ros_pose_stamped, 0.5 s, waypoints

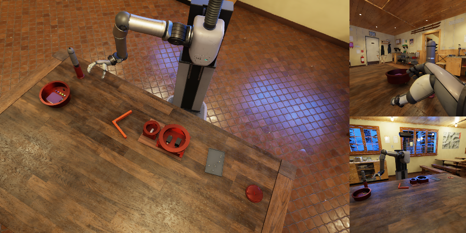R 217 -608 112, 84 -22 -50, -1 -93 38, 69, tips 13 -1 105, 18 81 105, 4 80 106, -10 81 102. Base. Camera 1067 -117 1168, -52 1 -85, -14 99 10
pose: {position: {x: 0.2167, y: -0.6078, z: 0.1124}, orientation: {x: 0.862, y: 0.087, z: 0.468, w: 0.173}}
gripper: {position: 0.0686}
thumb: {thumb_x: 0.0128, thumb_y: -0.0009, thumb_z: 0.1048}
index: {index_x: 0.0176, index_y: 0.0805, index_z: 0.1054}
middle: {middle_x: 0.0035, middle_y: 0.0801, middle_z: 0.1055}
ring: {ring_x: -0.0103, ring_y: 0.0814, ring_z: 0.1019}
base: {forward: 0.0000, left: 0.0000, turn_left: 0.000}

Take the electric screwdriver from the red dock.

pose: {position: {x: 0.1482, y: -0.6712, z: 0.1343}, orientation: {x: 0.791, y: -0.152, z: 0.556, w: 0.205}}
gripper: {position: 0.0693}
thumb: {thumb_x: 0.0129, thumb_y: -0.0017, thumb_z: 0.1047}
index: {index_x: 0.0175, index_y: 0.0811, index_z: 0.1052}
middle: {middle_x: 0.0036, middle_y: 0.0804, middle_z: 0.1055}
ring: {ring_x: -0.0104, ring_y: 0.0817, ring_z: 0.1019}
base: {forward: -0.0001, left: -0.0002, turn_left: 0.000}
